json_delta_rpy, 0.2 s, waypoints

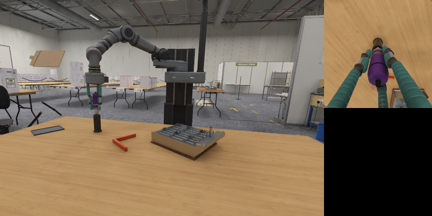R 491 -440 909, 0 -1 -100, -98 -21 0, 36. Base. Camera 1295 104 1086, -97 -18 -19, -19 98 2

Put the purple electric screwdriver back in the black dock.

{"arm": {"position": {"x": 0.0, "y": 0.1, "z": -10.8}, "rotation": {"roll": -0.1, "pitch": -0.2, "yaw": 0.0}, "grip": 0.00}, "base": {"forward": 0.0, "left": 0.2, "turn_left": 0.0}}
